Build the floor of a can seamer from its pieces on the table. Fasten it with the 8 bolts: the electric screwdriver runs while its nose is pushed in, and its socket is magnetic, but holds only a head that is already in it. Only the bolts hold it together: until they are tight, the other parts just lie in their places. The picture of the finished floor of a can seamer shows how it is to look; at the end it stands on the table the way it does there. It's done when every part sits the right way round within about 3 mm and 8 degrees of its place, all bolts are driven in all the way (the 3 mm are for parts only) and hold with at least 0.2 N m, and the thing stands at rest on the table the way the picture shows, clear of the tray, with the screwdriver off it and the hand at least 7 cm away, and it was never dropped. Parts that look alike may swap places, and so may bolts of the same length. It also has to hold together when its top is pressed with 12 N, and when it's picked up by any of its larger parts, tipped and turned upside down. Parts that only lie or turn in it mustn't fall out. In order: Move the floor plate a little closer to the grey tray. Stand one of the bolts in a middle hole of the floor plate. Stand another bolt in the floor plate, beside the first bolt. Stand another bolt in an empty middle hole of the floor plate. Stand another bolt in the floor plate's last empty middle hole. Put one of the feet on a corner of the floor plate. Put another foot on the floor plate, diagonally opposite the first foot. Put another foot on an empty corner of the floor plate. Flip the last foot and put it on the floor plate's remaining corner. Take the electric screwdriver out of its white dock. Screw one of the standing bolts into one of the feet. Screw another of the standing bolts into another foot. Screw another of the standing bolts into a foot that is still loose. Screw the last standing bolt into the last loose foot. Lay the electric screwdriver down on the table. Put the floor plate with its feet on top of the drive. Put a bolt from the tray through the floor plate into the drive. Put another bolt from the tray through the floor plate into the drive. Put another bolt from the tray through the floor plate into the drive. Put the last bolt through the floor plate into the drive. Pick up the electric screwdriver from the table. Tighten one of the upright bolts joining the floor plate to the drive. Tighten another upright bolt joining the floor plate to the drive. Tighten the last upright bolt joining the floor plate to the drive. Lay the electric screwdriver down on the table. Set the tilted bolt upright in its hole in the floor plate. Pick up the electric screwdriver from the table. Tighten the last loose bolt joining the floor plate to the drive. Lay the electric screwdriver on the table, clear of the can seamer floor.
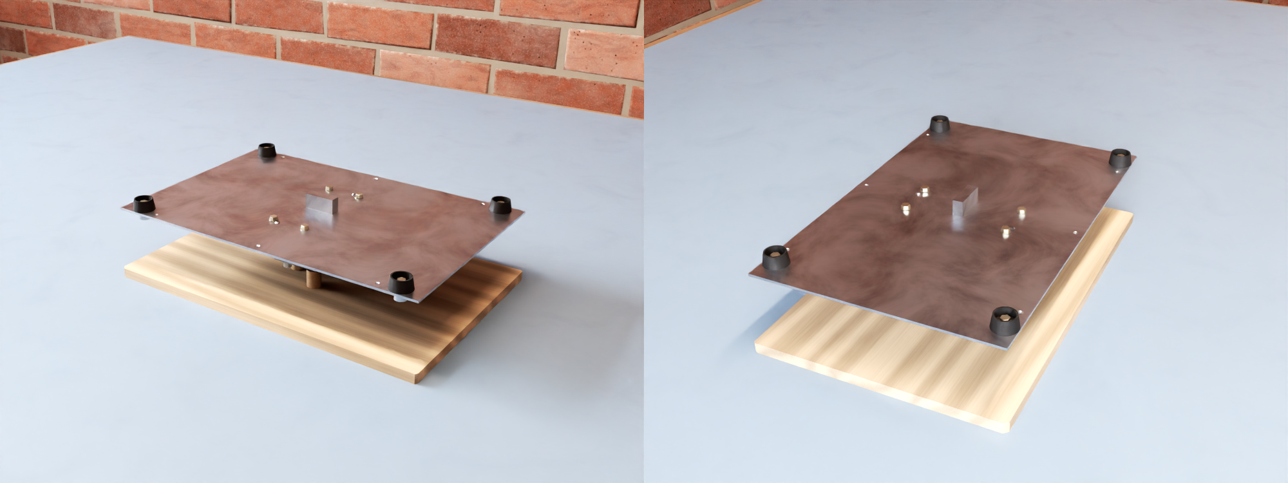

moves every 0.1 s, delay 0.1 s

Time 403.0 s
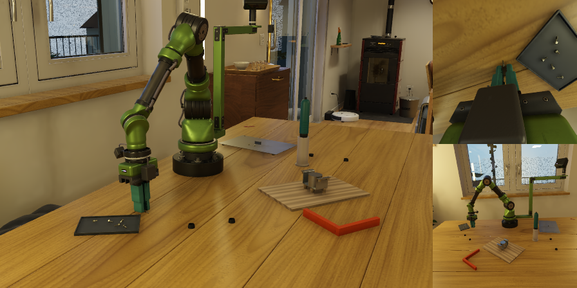C515 R454617532505600496441500419010e485502575

R500501500500500500490
hold
R500500500
hold
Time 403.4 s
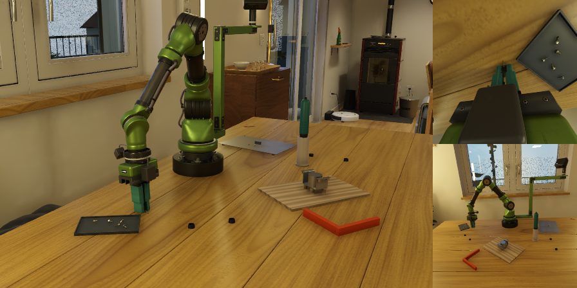C515 R454617532505600496441500419008e484502575

hold
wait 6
Re496499502
hold
hold
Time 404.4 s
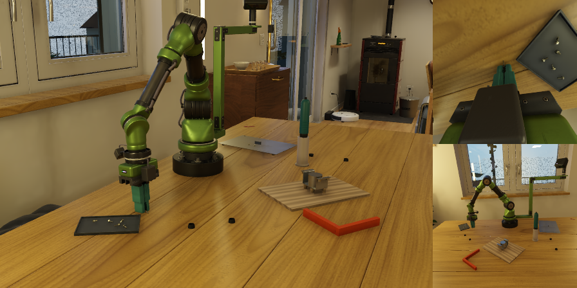C515 R454617532505600496441500419006e484502575

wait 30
R500499500
R501492501e506497504
R502483502e512494508
R507476506
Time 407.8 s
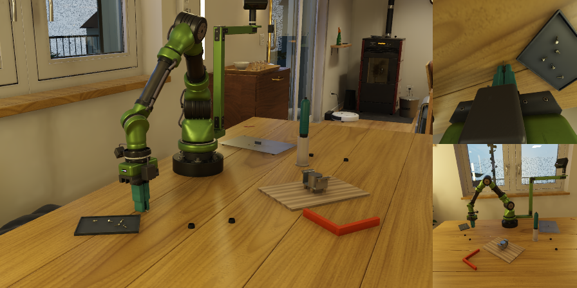C515 R454616532505600496441500419006e485501576

R513473512501501501500e515484525
R520471519502502502500
R527470524503503502500
R529470527503505503500
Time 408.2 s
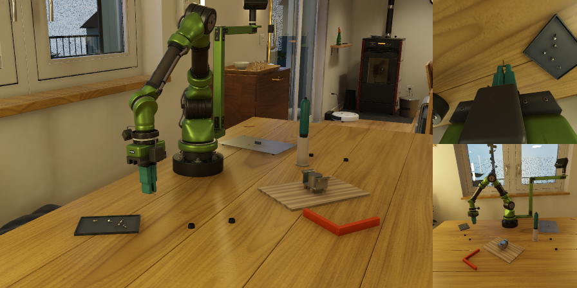C515 R460604537504600496440499420006e491494587

R529470529504506505500
R530471530506507506500
R531473530507507506500
R531475532508507506500
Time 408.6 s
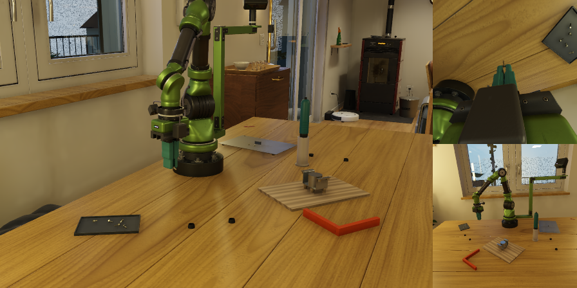C515 R473591550497600502433499426006e489487610

R530476534508507507500
R529477535507507507500
R529478535507507506500
R530479537508507506500
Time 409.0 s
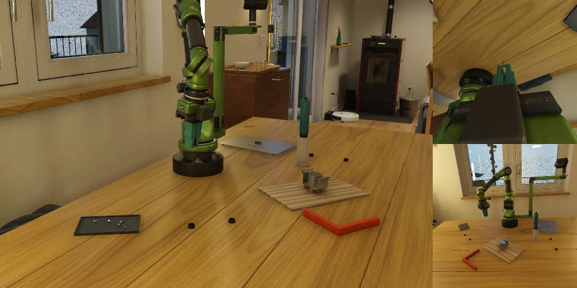C515 R486580565487598513426499433006e478486624

R531481539509507506500
R531484541509507506500
R530486543509507505500
R530487544509507505500
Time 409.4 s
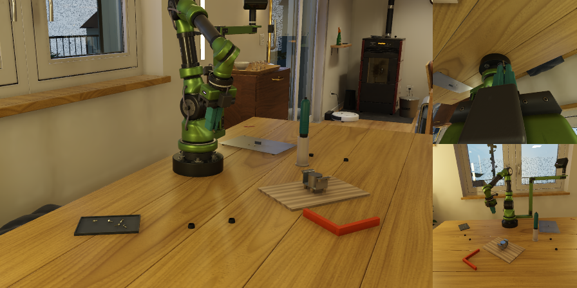C515 R499572582480595526420499441006e474487628

R530488544509507505500
R529490544509507505500
R527492545509507505500
R526495546509507504500
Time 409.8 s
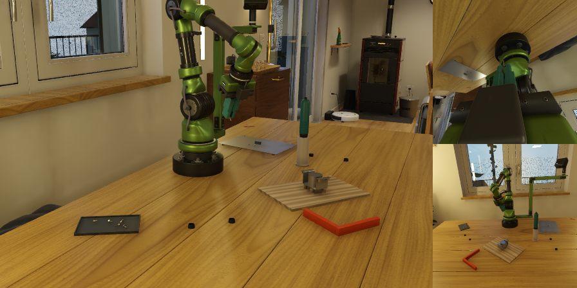C515 R512567601476589539414499449006e473487629

R525498547510507504500
R524500548510508504500
R524502548510508504500
R523505549510507503500
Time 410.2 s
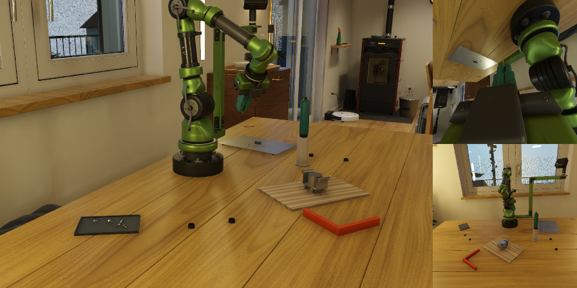C515 R522565621475581553409499458006e476487627

R521507550510507503500
R519509549510508503500
R518511548510508502500
R517514548510508502500
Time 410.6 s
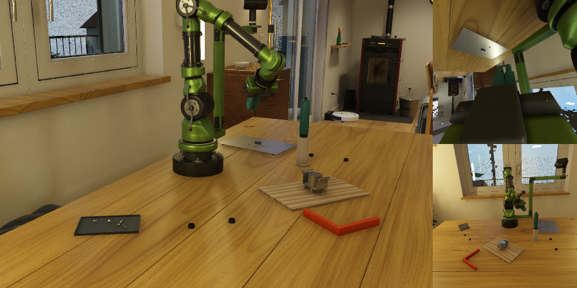C515 R531568643476571567405499468006e482486625

R514517548510508502500
R513518549510508502500
R513519549510508501500
R512521547510508501500
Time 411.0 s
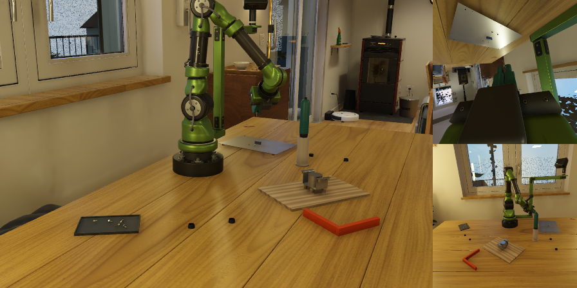C515 R537575664482559578402499478006e493486622

R512523546510508501500
R510524545510508501500
R508525544509508501500
R506527541507507500500e549523511
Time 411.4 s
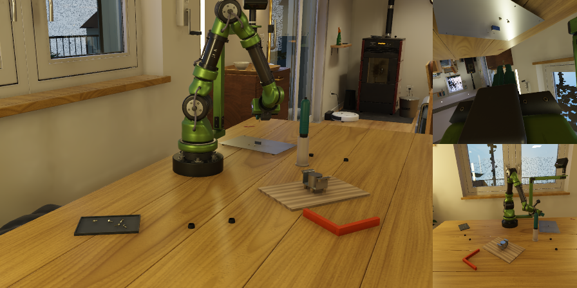C515 R542585685489546588401499488006e512490621

R505528538506507500500
R504527535504506500500
R503525531503504499500
R502523525
